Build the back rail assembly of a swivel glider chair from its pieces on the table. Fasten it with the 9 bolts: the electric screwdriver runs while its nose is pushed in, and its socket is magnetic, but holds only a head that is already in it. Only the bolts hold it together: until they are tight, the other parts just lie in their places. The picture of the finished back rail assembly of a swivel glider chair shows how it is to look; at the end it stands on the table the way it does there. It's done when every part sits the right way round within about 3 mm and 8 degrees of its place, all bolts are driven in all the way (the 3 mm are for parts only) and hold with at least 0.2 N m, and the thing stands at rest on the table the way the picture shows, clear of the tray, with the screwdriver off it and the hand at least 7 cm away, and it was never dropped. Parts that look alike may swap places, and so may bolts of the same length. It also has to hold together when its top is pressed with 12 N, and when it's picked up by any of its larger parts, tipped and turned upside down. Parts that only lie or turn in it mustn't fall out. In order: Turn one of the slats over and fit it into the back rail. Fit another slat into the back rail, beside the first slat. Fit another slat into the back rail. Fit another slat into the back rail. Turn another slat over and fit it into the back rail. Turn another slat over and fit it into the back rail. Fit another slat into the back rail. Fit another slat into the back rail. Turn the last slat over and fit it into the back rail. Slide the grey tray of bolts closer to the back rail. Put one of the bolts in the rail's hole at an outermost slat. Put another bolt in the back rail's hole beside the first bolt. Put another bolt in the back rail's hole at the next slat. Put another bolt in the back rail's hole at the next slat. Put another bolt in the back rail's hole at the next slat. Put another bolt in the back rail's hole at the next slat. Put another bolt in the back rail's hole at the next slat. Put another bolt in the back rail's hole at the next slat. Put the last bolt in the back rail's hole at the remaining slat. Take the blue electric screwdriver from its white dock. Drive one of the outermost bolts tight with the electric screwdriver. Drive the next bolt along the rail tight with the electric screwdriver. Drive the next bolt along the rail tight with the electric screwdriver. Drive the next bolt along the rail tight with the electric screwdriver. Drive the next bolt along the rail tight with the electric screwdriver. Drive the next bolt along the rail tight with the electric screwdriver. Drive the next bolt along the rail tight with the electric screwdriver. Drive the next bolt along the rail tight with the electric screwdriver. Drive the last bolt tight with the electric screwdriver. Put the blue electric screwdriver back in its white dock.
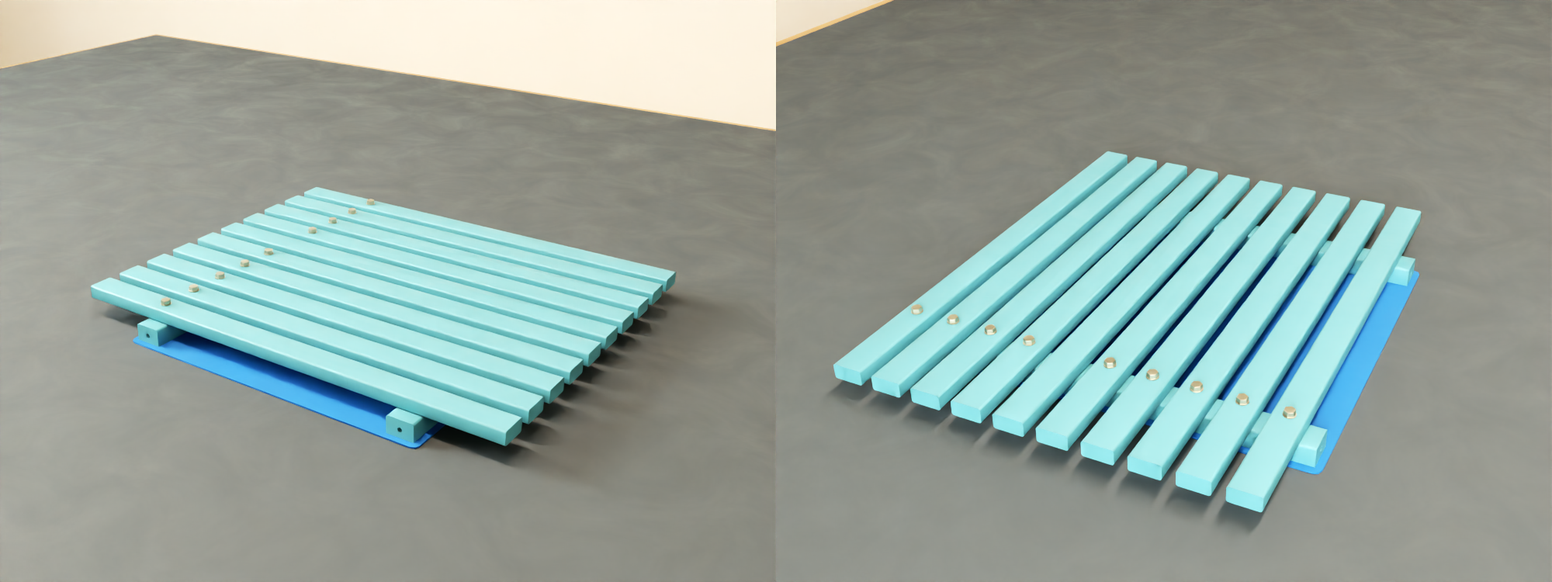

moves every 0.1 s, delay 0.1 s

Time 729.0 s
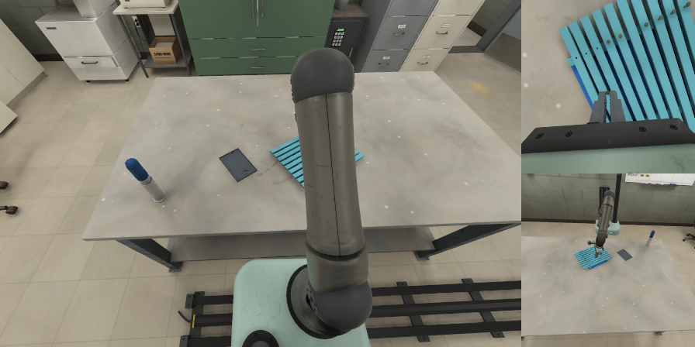C555 R552654411524597508527502404006e523550330

R534506516505497483500
R530513515505497485500
R519516510504498490500
R508516504
R502511500
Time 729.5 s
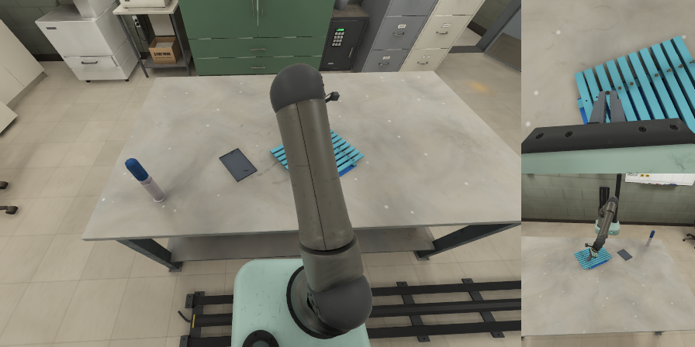C555 R568658418548586518532501405006e515559335

R500506500
hold
hold
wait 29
R500501499
R500503499
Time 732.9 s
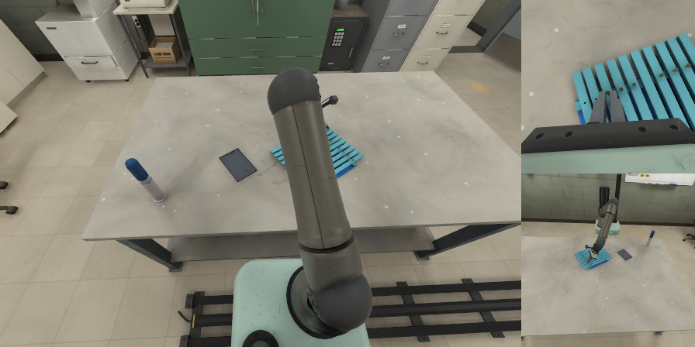C555 R568661419549585518532502405006e515561337

R500504499
R500504500
R500503500
R500501500
hold
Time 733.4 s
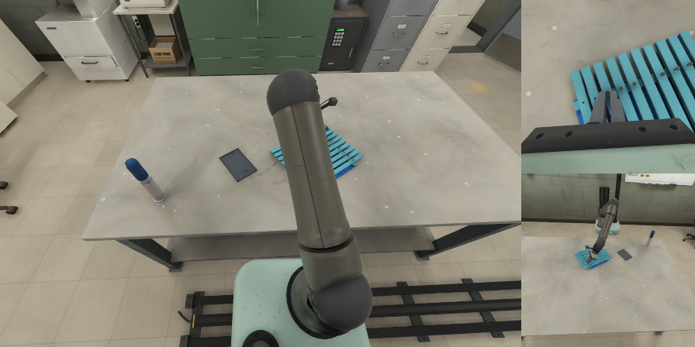C555 R568663418549585518532502405006e514562337

hold
hold
hold
hold
hold
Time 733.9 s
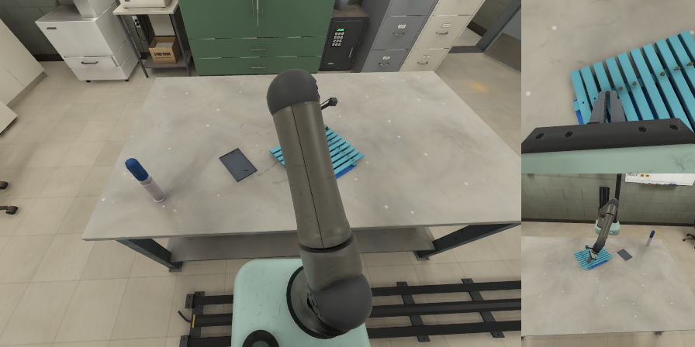C555 R568663418549585518532502405006e514562337

hold
hold
hold
hold
hold
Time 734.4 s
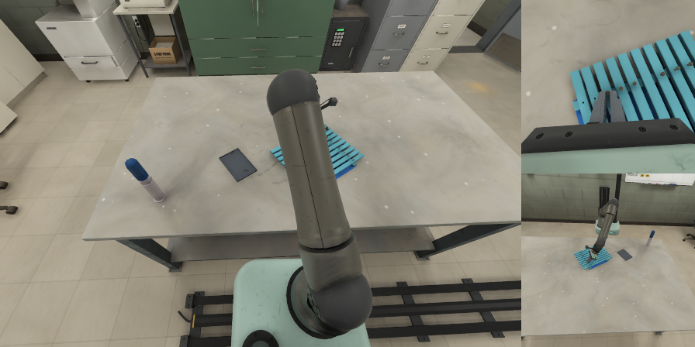C555 R568663418549585518532502405006e514562337

hold
hold
hold
hold
hold
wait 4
